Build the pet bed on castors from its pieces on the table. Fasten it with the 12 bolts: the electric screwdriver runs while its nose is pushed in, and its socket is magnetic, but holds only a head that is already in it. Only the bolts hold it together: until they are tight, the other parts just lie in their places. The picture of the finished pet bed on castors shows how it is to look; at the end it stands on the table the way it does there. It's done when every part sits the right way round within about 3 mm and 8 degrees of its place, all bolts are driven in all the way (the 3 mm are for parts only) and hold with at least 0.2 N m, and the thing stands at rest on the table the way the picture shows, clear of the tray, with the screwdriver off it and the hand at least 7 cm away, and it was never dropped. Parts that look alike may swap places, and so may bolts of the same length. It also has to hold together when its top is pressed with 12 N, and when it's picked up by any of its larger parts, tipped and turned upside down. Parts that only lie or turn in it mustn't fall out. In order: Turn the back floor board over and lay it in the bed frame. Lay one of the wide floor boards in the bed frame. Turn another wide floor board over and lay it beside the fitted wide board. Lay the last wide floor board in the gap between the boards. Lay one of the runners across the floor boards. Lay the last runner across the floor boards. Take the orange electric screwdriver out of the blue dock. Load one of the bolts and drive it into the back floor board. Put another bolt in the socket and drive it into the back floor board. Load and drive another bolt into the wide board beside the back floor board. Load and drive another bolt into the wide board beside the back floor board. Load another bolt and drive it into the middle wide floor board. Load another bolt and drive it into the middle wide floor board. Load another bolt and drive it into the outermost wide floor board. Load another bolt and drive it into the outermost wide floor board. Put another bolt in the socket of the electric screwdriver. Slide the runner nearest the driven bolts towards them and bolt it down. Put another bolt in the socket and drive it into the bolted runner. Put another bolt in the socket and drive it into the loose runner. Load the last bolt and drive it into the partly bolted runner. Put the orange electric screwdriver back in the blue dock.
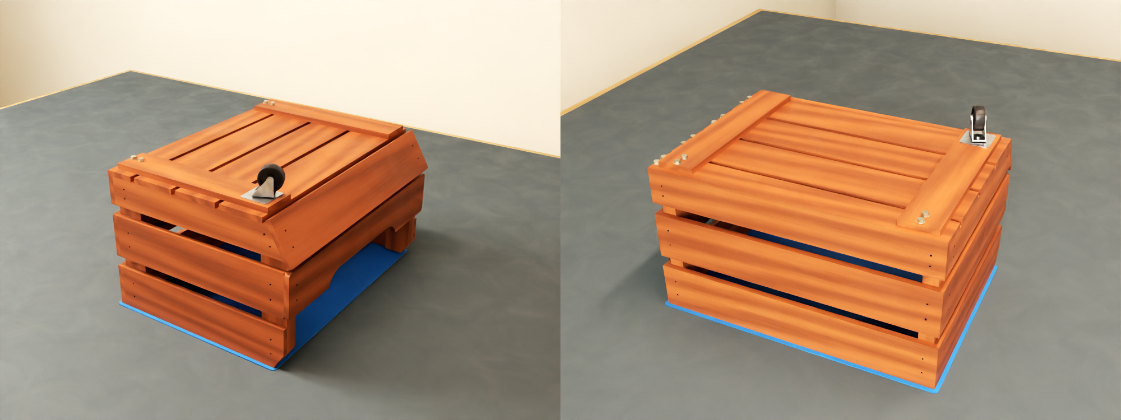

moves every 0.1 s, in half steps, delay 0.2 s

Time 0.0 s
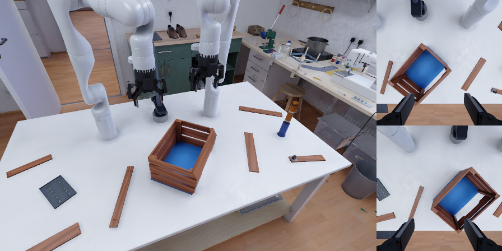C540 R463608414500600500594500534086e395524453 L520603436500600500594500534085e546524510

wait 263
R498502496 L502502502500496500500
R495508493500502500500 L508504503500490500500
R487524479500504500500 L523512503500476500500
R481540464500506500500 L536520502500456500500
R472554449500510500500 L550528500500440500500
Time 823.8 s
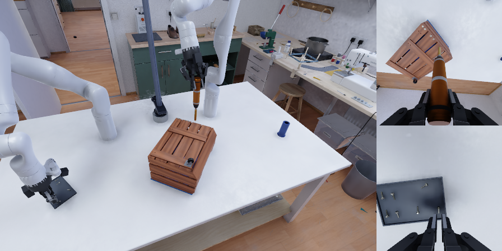C540 R364690359500600500569500428008e345551408 L513604446522588457589500546030e552524534

hold
hold
hold
hold
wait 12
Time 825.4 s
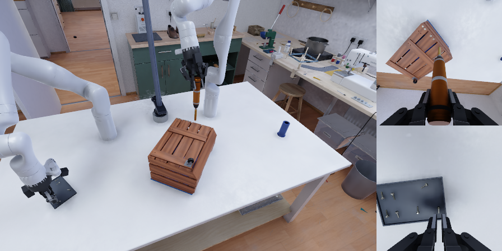C540 R364690359500600500569500428008e345551408 L513604446522588457589500546030e552524534

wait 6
R500504500500496500500 L500500500
R498510500500490500500 L500502502
R498516500500486500500 L500504502
R498518500500484500500 L500504502
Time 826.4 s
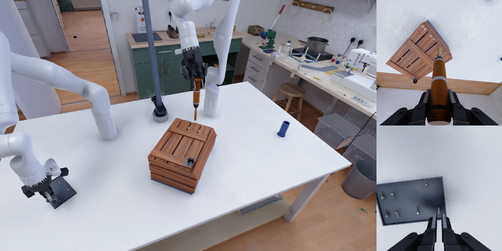C540 R364691359500600500571500429008e344552408 L513604446522588457589500546030e552524534

R498516500500488500500 L500504500
R500512500500494500500 L500504500
R500508500 L502504500
R498504500 L502504502
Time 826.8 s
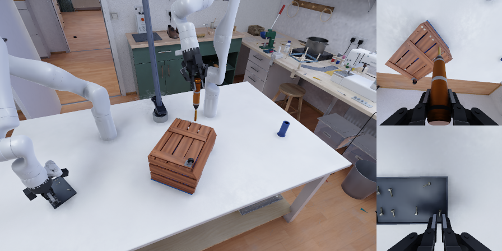C540 R364694359500600500577500436008e343554406 L513606446522588457589500546030e552524534

L502502502
R496500500
R498500502
hold
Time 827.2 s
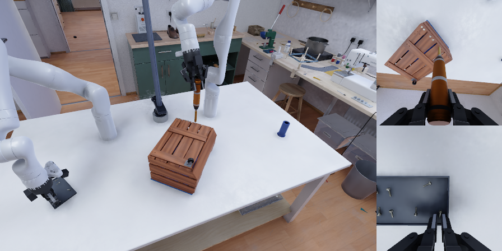C540 R363695359500600500577500437008e343555406 L513607446522588457589501546030e552524534

R500502500
R500504500
hold
hold
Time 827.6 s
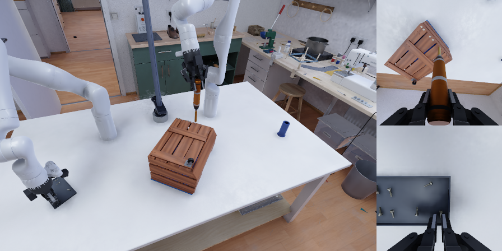C540 R363695360500600500577500437008e343555406 L513607446522588457589500546030e552524534

hold
hold
hold
hold
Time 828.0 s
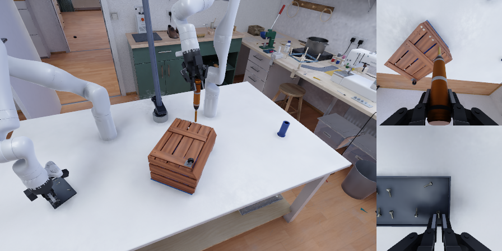C540 R363696360500600500577500437008e343555406 L513607446522588457589500546030e552524534

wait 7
L500500500
L498500500
L498502500
L498504500
L498504500
L498504500
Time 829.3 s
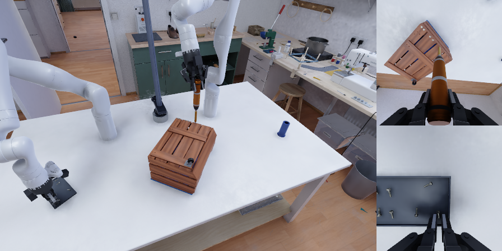C540 R363696360500600500577500437008e343555406 L513607446522587457589500546030e552524534

L500506502
L500508502
L502510502
L502512502
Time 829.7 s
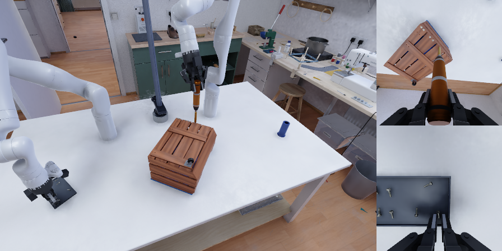C540 R363696360500600500577500437008e343555406 L513608447522587457589500546030e552524534

L502512502
L502510502
hold
hold
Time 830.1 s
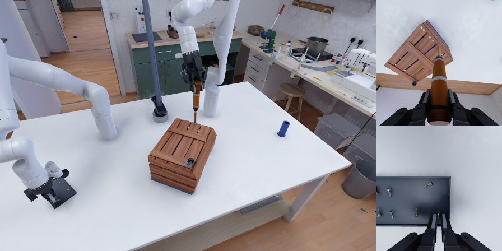C540 R363696360500600500577500437008e343555406 L513609447522587456589501546030e552524534

hold
hold
hold
hold
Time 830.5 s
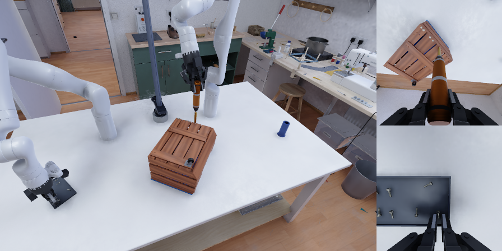C540 R363696360500600500577500437008e343555406 L513609447522587456589501546030e552524534

hold
hold
hold
hold
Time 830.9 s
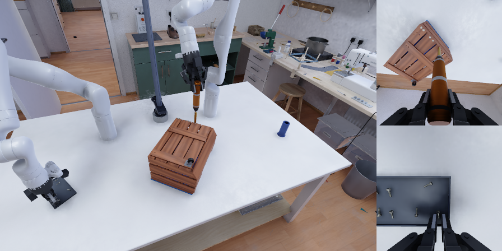C540 R363696360500600500577500437008e343555406 L513609447522587456589501546030e552524534

hold
hold
hold
hold
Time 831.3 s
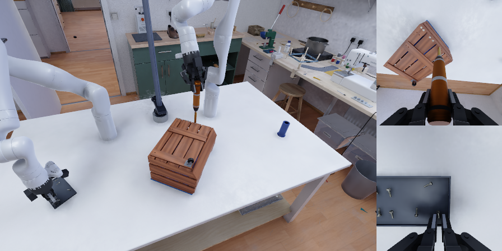C540 R363696360500600500577500437008e343555406 L513609447522587456589501546030e552524534

hold
hold
hold
hold
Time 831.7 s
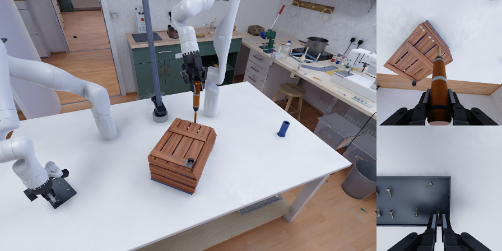C540 R363696360500600500577500437008e343555406 L513609447522587456589501546030e552524534

hold
hold
hold
hold
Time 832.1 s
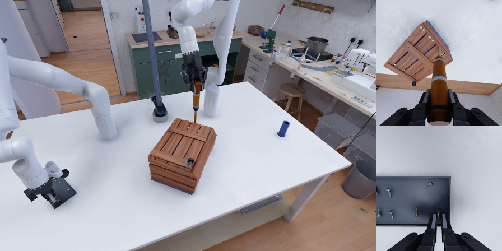C540 R363696360500600500577500437008e343555406 L513609447522587456589501546030e552524534

hold
R500502500
hold
R500504502
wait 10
R500502502500500500495
hold
hold
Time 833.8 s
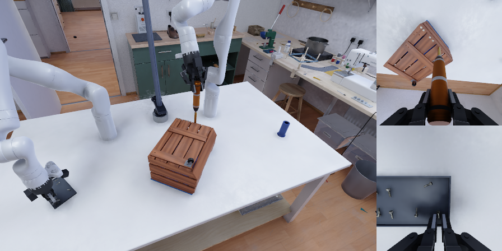C540 R363696360500600500577500437008e343555406 L513609447522587456589501546030e552524534

R500502500500500500494
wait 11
R500502500500500500506
hold
hold
